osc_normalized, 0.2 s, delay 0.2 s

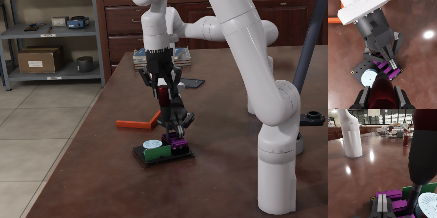R 331 -6 827, -25 92 -31, 96 26 0, 0. L 371 14 968, -6 -7 -100, -97 24 4, 37. Camera 175 1571 1524, 12 -92 -36, -99 -10 -7

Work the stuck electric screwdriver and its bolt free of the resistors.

[0.000, 0.000, 0.000, 0.000, 0.000, 0.000, 1.00, 0.000, 0.000, 0.000, 0.000, 0.000, 0.000, 0.35]
